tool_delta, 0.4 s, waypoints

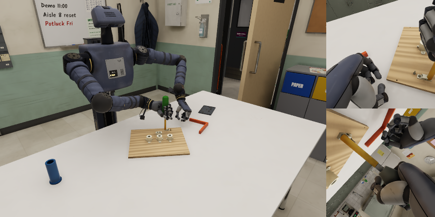R 42 492 996, 51 9 -86, 84 15 52, 0, tips 36 62 103, 19 34 73, 5 33 72, -9 28 68, -21 27 68. L 105 584 1113, -30 91 -29, -69 0 72, 3, tips 18 -34 106, 18 -60 108, 6 -43 74, -10 -40 66, -22 -39 60. Camera 624, 0 41 91, 100 0 0

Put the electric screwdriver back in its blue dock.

R498503499493499499500t498503499i502509483m499512483r498516487l499511478 L500500500500500500499t500500500i500500500m500500500r500500500l500500500
